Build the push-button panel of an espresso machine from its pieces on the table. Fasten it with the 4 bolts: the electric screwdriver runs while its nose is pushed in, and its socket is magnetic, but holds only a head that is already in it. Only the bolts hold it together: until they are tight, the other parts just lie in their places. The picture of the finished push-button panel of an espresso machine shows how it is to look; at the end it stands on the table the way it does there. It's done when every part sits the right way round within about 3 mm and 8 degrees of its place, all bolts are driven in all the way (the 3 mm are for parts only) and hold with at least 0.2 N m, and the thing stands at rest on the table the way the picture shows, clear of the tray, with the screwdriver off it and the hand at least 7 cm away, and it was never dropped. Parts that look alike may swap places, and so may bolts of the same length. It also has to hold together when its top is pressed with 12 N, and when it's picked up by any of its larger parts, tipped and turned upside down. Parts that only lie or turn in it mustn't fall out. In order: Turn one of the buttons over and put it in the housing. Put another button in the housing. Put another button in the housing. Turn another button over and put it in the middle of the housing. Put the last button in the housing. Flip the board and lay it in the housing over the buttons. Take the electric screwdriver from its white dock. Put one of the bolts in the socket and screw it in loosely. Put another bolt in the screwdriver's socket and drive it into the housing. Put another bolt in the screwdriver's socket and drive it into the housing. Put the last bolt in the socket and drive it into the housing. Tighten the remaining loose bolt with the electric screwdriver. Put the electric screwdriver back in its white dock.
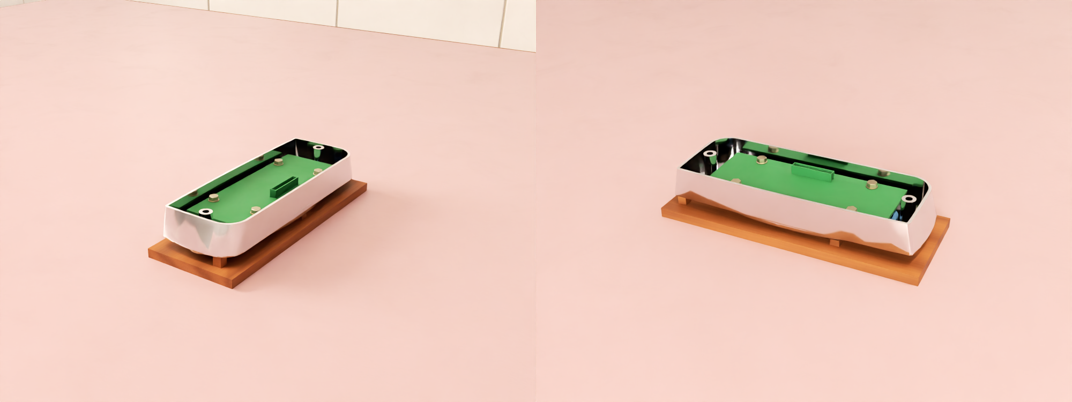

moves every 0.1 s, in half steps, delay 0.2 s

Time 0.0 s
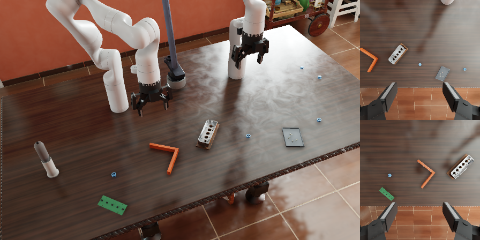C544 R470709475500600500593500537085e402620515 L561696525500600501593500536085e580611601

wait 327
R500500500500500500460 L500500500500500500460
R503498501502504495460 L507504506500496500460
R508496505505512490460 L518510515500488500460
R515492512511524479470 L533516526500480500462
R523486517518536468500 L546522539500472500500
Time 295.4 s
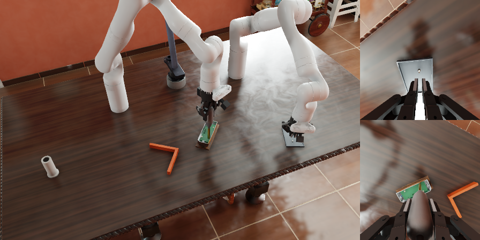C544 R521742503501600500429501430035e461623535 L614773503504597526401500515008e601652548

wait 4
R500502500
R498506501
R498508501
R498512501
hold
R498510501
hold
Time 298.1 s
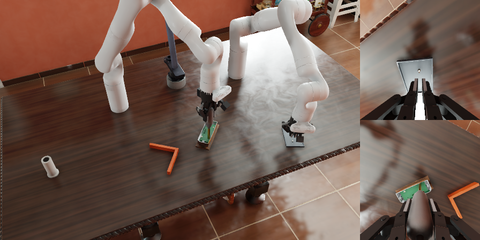C544 R521743503501600500429501429035e461624535 L614773503504597526401500515008e601652548

R498510501
hold
R498510501
hold
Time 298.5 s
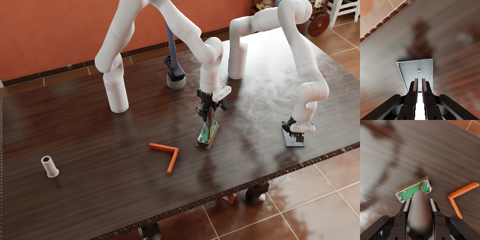C544 R521744503501600500429501429035e461624535 L614773503504597526401500515008e601652548

R498510501
hold
R498510501
hold
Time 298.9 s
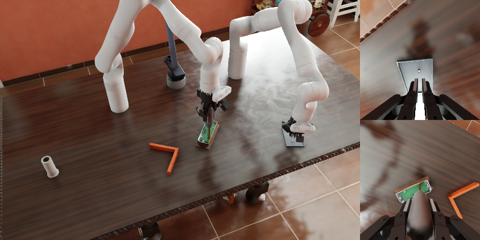C544 R521744503501600500429501429035e461624535 L614773503504597526401500515008e601652548

R498510501
hold
R500510500
hold
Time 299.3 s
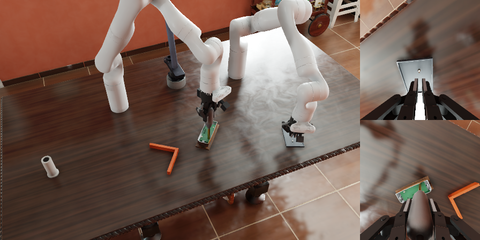C544 R521744503501600500429501429035e461624535 L614773503504597526401500515008e601652548

R499510503
hold
hold
hold
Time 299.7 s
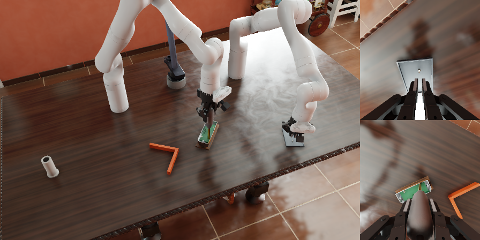C544 R522744503501600500429500429035e461624535 L614773503504597526401500515008e601652548

hold
hold
hold
hold
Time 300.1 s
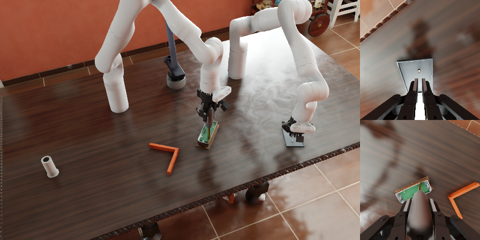C544 R521744503501600500429500429035e461624535 L614773503504597526401500515008e601652548

hold
hold
hold
hold
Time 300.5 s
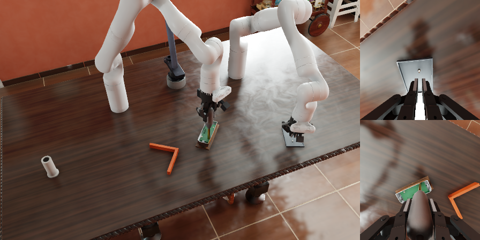C544 R521744503501600500429500430035e461624535 L614773503504597526401500515008e601652548

R498508501
R500504500
R500500500
R500500500
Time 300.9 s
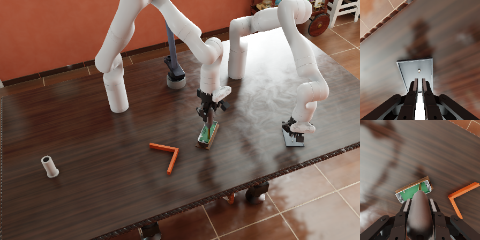C544 R521744503501600500429500429035e461624535 L614773503504597526401500515008e601652548

R501502504498500501500
R504502511491500503500
R508502521483500506500
R510504526479500506500
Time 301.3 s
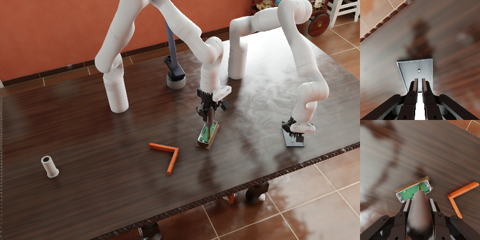C544 R522743503500600500429500430035e461624535 L614773503504597526401500515008e601652548

R510506526477500508500
R511508530474500510500
R512512534472500510500
R512512532473500508500
